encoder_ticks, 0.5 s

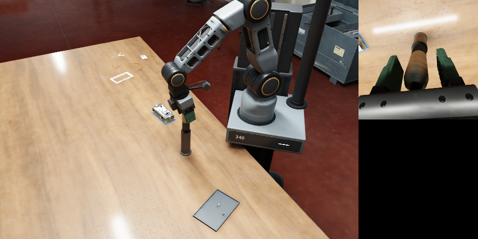R joints 54 11 122 -1 62 -4, 243 -257 197, -17 20 -96, 76 65 0, 56. Torso joints 474. Base. Camera 1202 -32 934, -76 -20 -61, -25 97 0
2663,2168,3437,2038,2756,2003,56,474,0,0,2048

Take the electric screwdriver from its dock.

2659,2165,3440,2036,2751,2008,0,474,0,0,2048
